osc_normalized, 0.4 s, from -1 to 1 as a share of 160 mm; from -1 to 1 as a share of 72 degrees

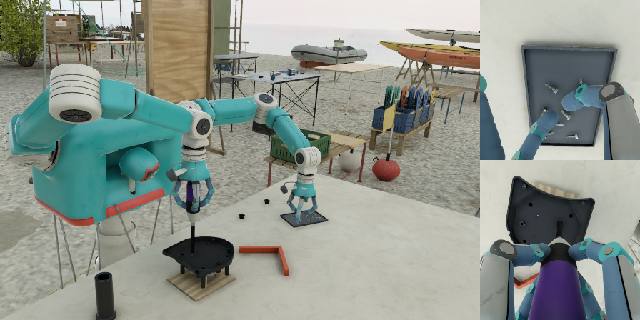R 374 -25 223, 0 0 -100, -80 60 0, 28, tips 0 -22 120, 21 0 119, 0 19 119, -21 0 120. L 421 490 29, -1 -1 -100, -94 -34 1, 11, tips 0 12 111, 96 0 108, 0 -12 111, -96 0 109. Base. Camera 1049 -732 675, -57 76 -32, 79 61 5

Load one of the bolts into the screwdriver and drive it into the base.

[-0.015, -0.007, -0.008, 0.000, 0.000, 0.000, 0.79, 0.000, 0.000, 0.000, 0.000, 0.000, 0.000, 0.000, 0.000, 0.000, 0.000, 0.000, 0.000, 0.000, 0.000, 0.000, 0.000, 0.000, 0.000, 0.82, 0.000, 0.000, 0.000, 0.000, 0.000, 0.000, 0.000, 0.000, 0.000, 0.000, 0.000, 0.000, 0.000, 0.000, 0.000]
